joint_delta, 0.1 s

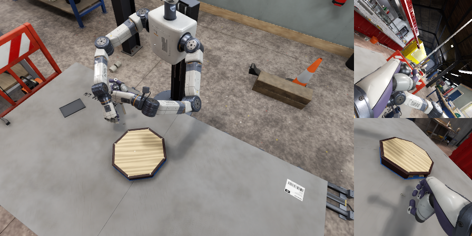R joints 78 7 -93 57 102 -45 -13, 625 99 44, -18 11 -98, 53 85 -1, 3, tips 17 34 106, 18 60 108, 7 43 75, -10 40 66, -22 40 59. L joints 49 35 -16 87 122 -59 32, 595 152 412, -31 -95 6, -94 30 -15, 0, tips 36 -63 103, 20 -36 70, 6 -34 70, -9 -30 65, -21 -29 64. Torso joints 627. Base. Camera 856 764 1048, -42 -34 -84, -68 73 5

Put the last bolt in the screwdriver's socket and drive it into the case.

R459448520429511495418501t500500500i500500500m500500500r500500500l500500500 L501502499503498500501500t499497499i501492487m499488489r498490488l499488483 B500500500
